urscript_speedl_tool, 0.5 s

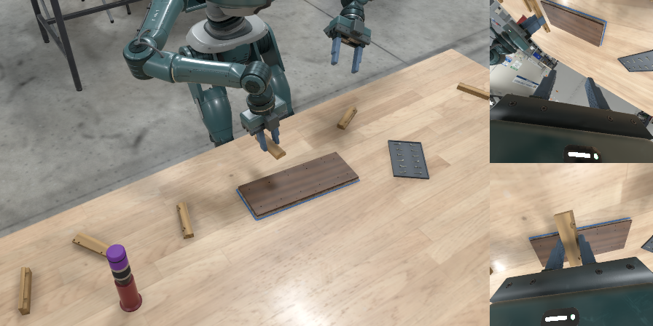R 69 839 939, 19 98 2, 84 -17 52, 27. L 274 713 1117, -18 49 -85, 90 43 6, 56. Base. Camera 949, 0 70 72, 100 -1 0

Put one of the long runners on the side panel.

speedl(in_tool([-0.017, -0.077, 0.011, 0.27, 0.12, 0.17]), a=5) # right
rq_move(255) # right
speedl(in_tool([0.000, 0.000, 0.000, 0.00, 0.00, 0.00]), a=5) # left
rq_move(125) # left
set_base([0.000, 0.000, 0.000])
